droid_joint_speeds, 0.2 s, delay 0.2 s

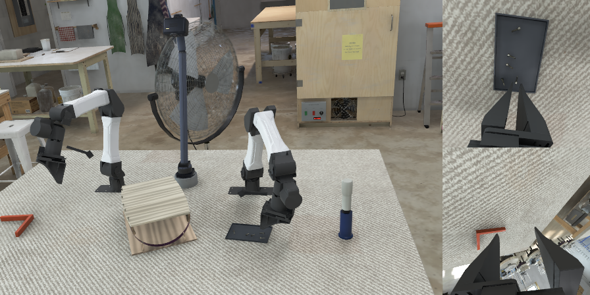R joints -21 -14 106 56 86 36, 352 -375 186, 51 -13 -85, 74 58 35, 69. L joints -24 25 95 66 81 54, 381 375 40, -3 -18 -98, -98 20 0, 14. Camera 1658 535 852, -91 -20 -37, -18 98 -8

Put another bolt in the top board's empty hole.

[0.00, 0.00, 0.00, 0.00, 0.00, 0.00, 0.08, 0.00, 0.01, 0.05, -0.06, 0.00, 0.00, 0.81]
